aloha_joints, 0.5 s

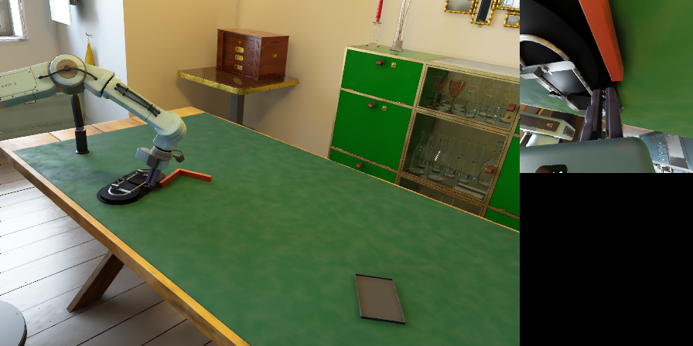R joints 15 70 -34 61 3 91 87, 583 -309 30, -29 14 -95, 29 -93 -23, 6. Torso joints 493. Base. Camera -98 -1344 640, 69 59 -42, 67 -73 8
[0.269, 1.222, -0.598, 1.066, 0.059, 1.584, 1.518, 0.08, 0.493, 0.000, 0.000, 0.000]

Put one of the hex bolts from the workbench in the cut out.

[0.271, 1.227, -0.596, 1.061, 0.063, 1.582, 1.518, 0.00, 0.493, 0.000, 0.000, 0.000]
